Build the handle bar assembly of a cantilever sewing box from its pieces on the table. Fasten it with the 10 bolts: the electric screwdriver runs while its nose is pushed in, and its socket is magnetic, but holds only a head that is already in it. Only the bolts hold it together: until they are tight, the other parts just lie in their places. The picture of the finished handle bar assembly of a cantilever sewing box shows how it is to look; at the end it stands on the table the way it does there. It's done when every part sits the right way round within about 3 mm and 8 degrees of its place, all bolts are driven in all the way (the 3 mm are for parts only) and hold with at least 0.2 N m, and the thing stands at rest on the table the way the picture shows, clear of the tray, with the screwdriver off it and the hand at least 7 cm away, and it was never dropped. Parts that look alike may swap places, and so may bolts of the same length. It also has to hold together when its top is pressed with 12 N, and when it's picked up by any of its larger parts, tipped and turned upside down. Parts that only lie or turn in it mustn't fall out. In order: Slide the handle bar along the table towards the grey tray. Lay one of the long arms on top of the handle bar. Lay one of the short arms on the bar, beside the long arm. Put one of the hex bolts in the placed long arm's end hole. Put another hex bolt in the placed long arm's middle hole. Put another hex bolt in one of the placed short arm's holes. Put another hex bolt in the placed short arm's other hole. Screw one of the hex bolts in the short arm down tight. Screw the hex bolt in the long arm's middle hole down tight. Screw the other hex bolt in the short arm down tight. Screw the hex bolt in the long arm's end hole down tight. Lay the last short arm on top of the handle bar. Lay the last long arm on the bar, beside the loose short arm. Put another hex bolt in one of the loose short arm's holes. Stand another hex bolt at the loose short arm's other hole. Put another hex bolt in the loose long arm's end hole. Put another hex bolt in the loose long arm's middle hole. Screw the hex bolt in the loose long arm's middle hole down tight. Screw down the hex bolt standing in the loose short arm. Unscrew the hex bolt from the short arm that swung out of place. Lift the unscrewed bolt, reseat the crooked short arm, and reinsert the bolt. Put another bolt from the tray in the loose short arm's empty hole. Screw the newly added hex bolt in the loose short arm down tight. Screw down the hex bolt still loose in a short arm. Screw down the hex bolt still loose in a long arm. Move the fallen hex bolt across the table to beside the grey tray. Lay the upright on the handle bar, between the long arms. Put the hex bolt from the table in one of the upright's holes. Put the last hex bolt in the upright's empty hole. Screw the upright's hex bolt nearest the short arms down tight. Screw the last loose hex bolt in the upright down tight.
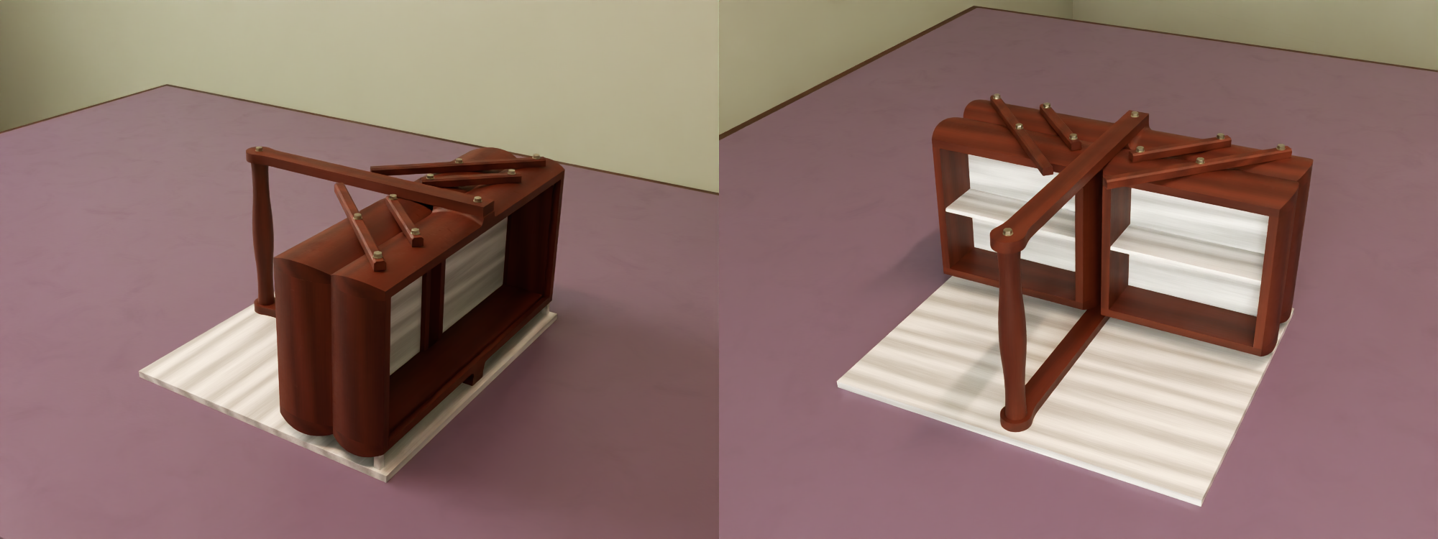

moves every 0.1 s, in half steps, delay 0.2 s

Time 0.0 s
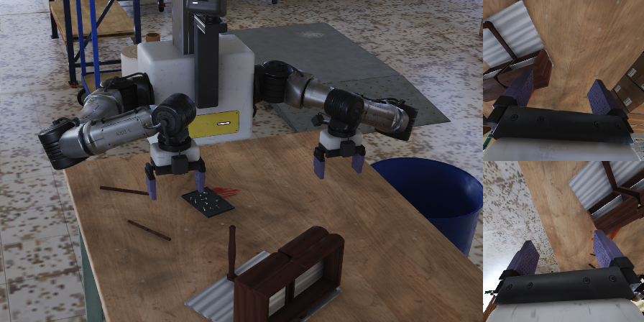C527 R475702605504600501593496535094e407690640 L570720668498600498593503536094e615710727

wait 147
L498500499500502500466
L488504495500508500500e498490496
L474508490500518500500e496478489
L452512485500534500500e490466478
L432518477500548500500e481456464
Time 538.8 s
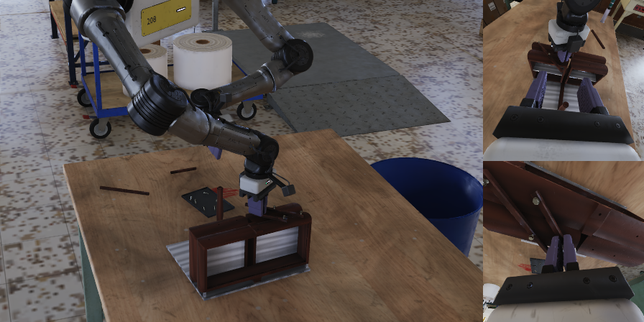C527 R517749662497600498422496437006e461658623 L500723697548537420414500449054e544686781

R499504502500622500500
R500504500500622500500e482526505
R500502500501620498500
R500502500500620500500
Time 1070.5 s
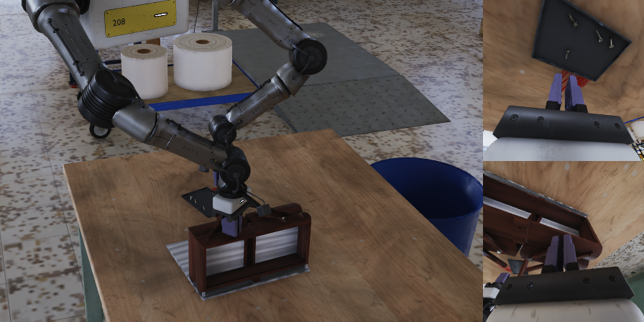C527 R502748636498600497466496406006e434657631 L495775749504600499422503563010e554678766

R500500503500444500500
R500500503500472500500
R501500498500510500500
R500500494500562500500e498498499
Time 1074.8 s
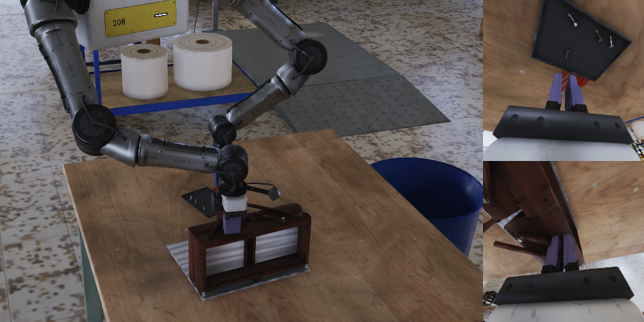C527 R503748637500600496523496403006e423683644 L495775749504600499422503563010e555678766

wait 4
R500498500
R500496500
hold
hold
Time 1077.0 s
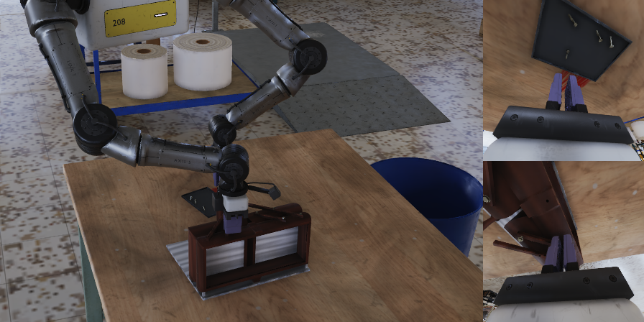C527 R503748638501600496539496408006e424681642 L495776749504600499422503563010e555678766

R486502509500382500500
R482502505502382501500
R483502501502384501500e493478475
R487502497502384501500
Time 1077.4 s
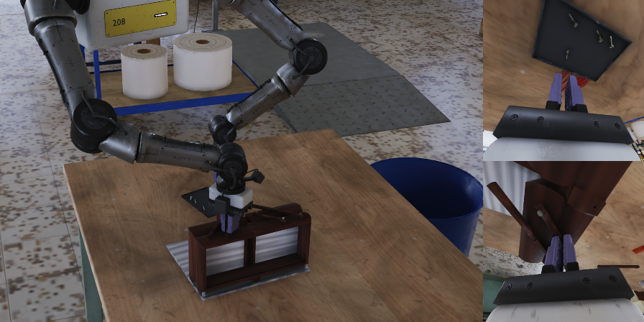C527 R502748640504600498598495482006e423677637 L495776749504600499422503563010e554678766

R492502493502384501500
R495502493500384500500e505474483
R497502492498384499500
R498502490501382498500
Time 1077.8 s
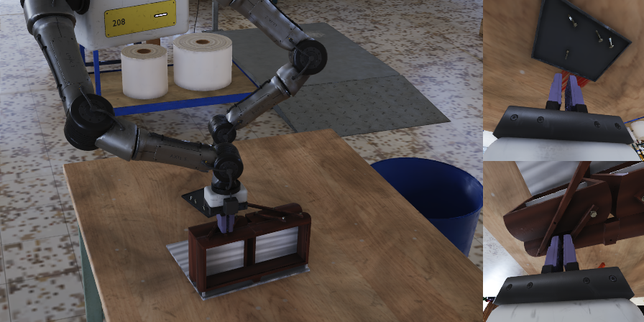C527 R501748641504600502584496555006e423671633 L494776749503600499422503563010e555678766

R498502490501382498500e506476487
R499502489498384499500
R502502489498384499500
R505502488500382500500
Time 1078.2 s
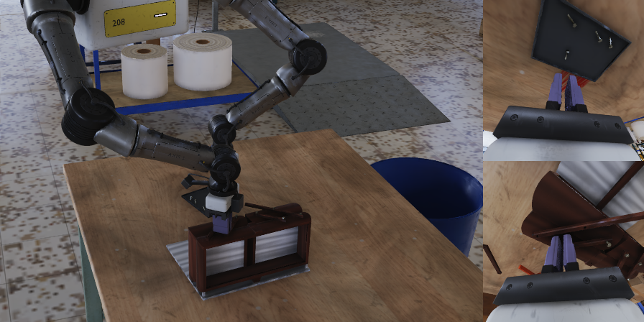C527 R498748640501600505500495600006e423666630 L495776749504600499422503563010e554678766

R509502489500382500500e520478496
R512502489498384499500
R515502492500384497500
R515502495498382499500
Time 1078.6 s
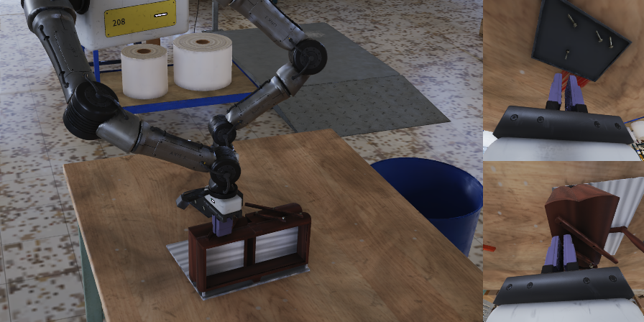C527 R497748638497600504430495571006e427662629 L495776749503600499422503563010e555678766

R515502498498384499500e522486506
R516502500500384497500
R514500505501384498500
R513500506498382499500e519490506
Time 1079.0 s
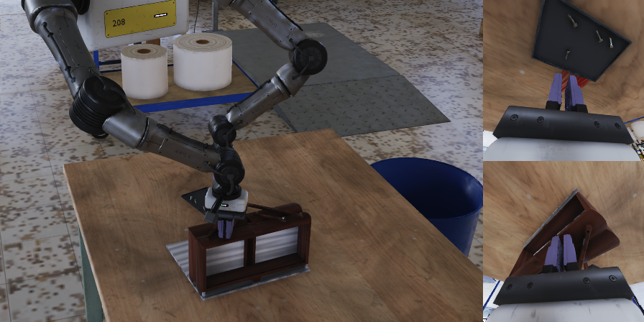C527 R499748636496600501402496481006e430660629 L495775749504600499422503563010e555678766

R513500509498382499500
R509500511501384498500
R508500512501384498500e511490502
R505500512501382498500
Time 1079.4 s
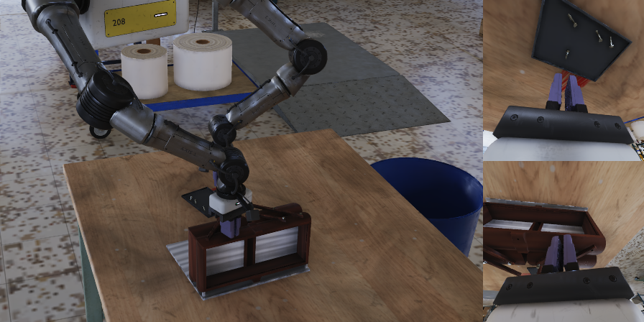C527 R501748636497600497452496412006e434658631 L495775749504600499422503563010e554678766

R504500511500412500500e511488502
R500500506500460500500
hold
hold
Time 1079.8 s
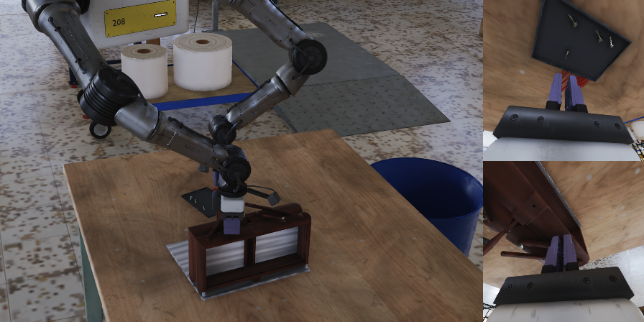C527 R502748637500600495512496401006e436655631 L495775749504600499422503563010e554678765

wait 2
R502502501
hold
R501502498500526500500
R502502494501572498500e500504500
R499502492501606498500
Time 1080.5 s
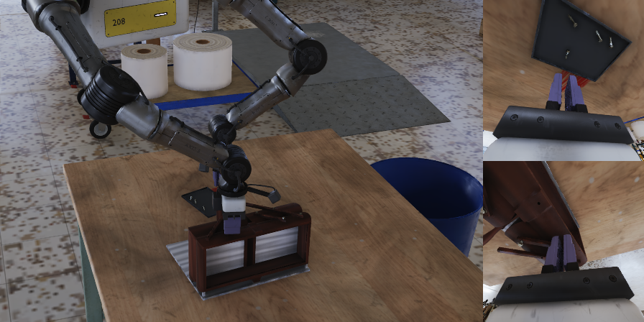C527 R502748637499600496504496400006e436656631 L495775749503600499422503563010e554678765

R498502493500616500500
R495502493500616500500
R492502493500616500500e485506492
R490502494498618499500
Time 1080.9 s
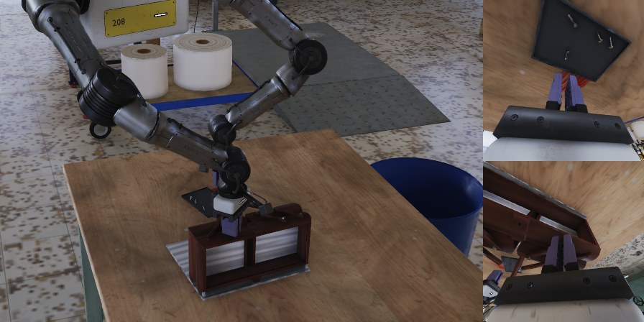C527 R501748636496600497438496421006e434657630 L495776749503600499422503563010e554678766

R488502495498618499500
R489502498500618500500e484508497
R489502501500616500500
R490502505500616500500
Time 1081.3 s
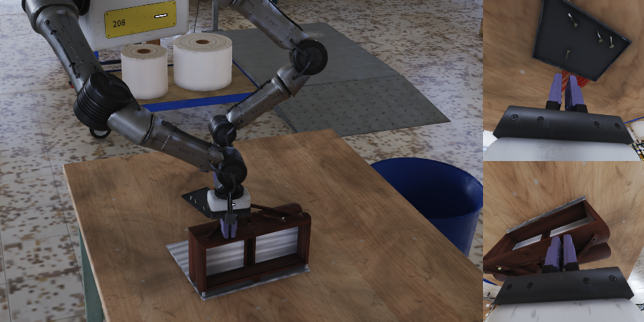C527 R499748636496600501400496497006e430659629 L495775749504600499422503563010e555678766

R489502509500616500500e486512498
R489502512500616500500
R491502513502616501500
R494502513503616500500e486518504
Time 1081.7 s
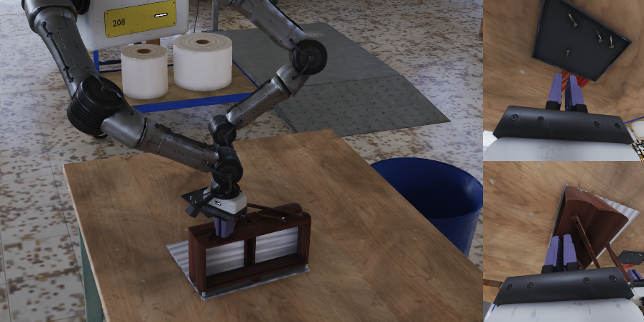C527 R498748639498600503434496575006e427661628 L495775749503600499422503563010e555678766

R498504511500616500500
R501504511500616500500
R504504511500614500500e496520510
R505504510500616500500
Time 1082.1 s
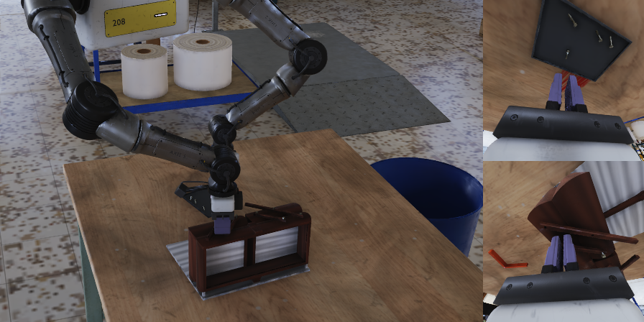C527 R499748641502600504525496597006e424666630 L495775749504600499422503563010e554678766

R508504509502616501500
R509504508502616501500
R510504506500616500500e503522518
R511504502500616500500
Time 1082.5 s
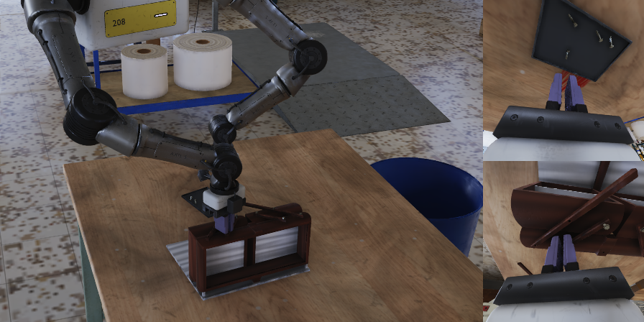C527 R501748641504600502585496553006e424671633 L495775749504600499422503563010e555678766

R511504499500616500500
R511504496500616500500e504522520
R511504494500616500500
R509504492500614500500
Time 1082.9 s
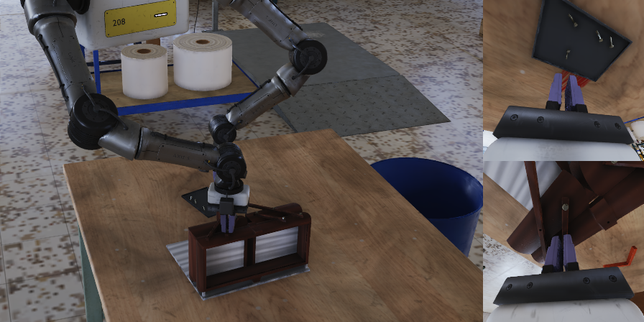C527 R503748640504600498591496459006e424675637 L495776749504600499422503563010e554678766

R507504492500614500500e501520520
R504506493500590500500
R501506496500544500500
R498506499500512500500
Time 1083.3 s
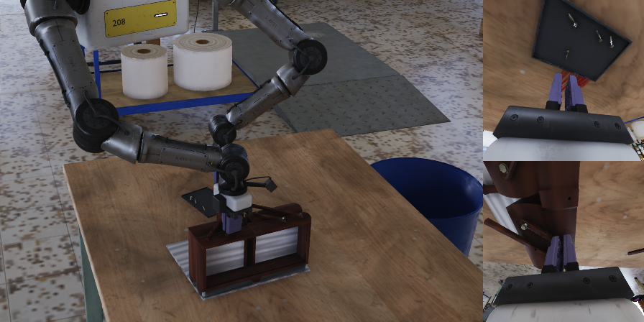C527 R503748638501600496540496409006e425679641 L495775749504600499422503563010e555678766

hold
hold
hold
R497504500
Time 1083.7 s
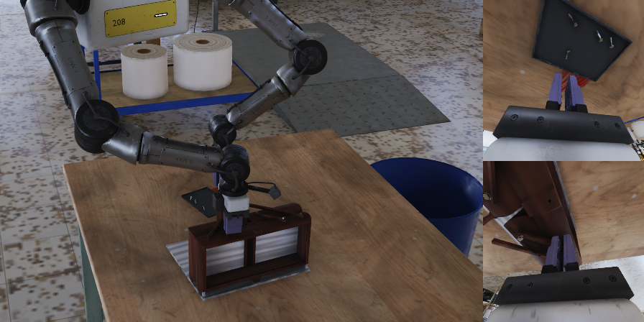C527 R503748637500600496529496405006e425679641 L495776749504600499422503563010e555678766

R497502500
R500500500
R500498500
R501496498
R501496498
hold
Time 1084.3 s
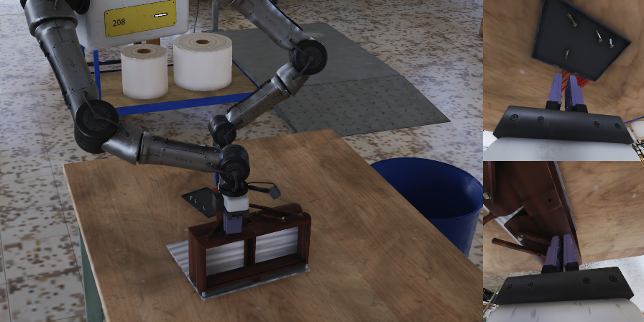C527 R503748637500600496530496405006e425679641 L495775749504600499422503563010e555678766

R502498501
hold
hold
hold
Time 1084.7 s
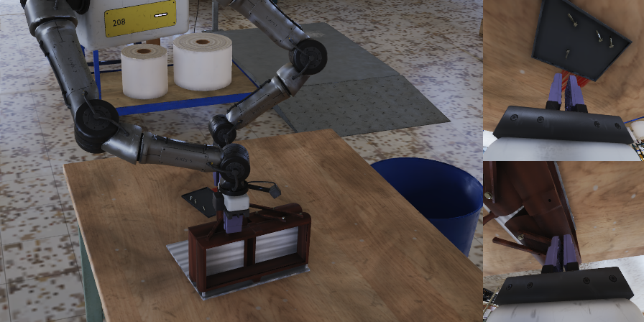C527 R503747637500600496530496405006e425679641 L495775749504600499422503563010e555678766

R500502500
hold
R500504500
hold
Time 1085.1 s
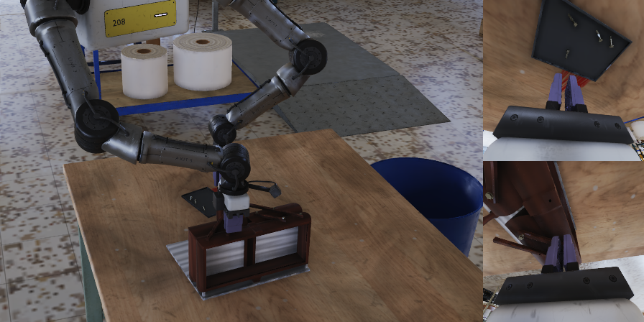C527 R503748637500600496530496405006e425679641 L495775749504600499422503563010e555678766

R500502500
hold
R500500500498500499514
R500500500498500499504
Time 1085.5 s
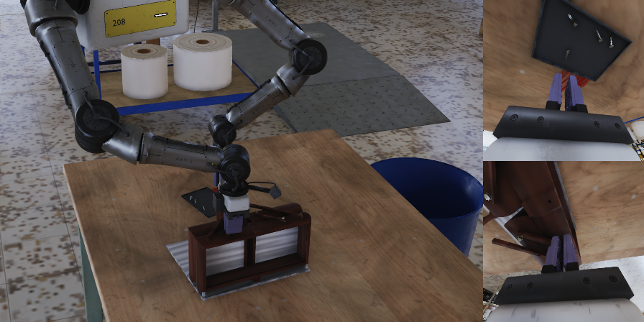C527 R504748637501600496530496405006e425679641 L495775749504600499422503563010e555678766

R497502503500478500500
R496500507500434500500e501486487
R493498508500400500500
R492496506500390500500
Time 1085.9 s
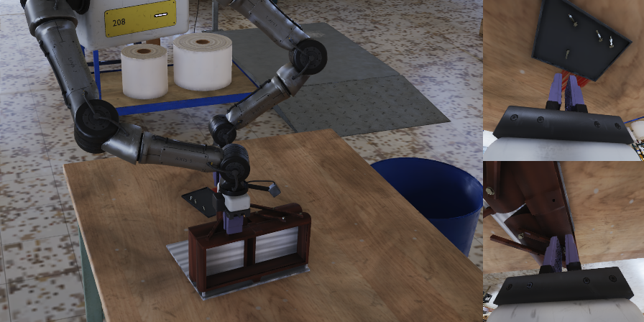C527 R504748639502600496559495419010e425678640 L495775749504600499422503563010e555678766

R489498506500388500500e500478479
R490500505500386500500
R490500502500388500500 L500500500
R490502499502388501500e500478482
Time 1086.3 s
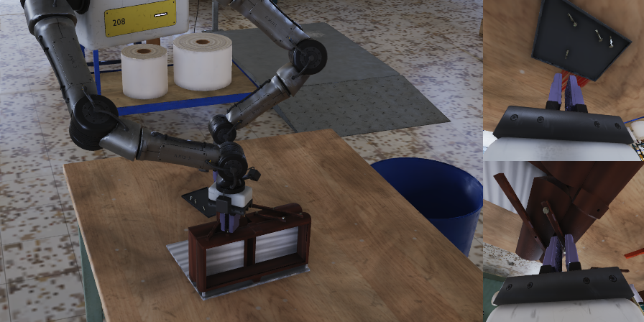C527 R503748640505600498598495480010e424673636 L495775749503600499422503563010e554678766

R489502498502388501500
R490498494500388500500
R490498494500388500500e500476484
R492500491500388500500
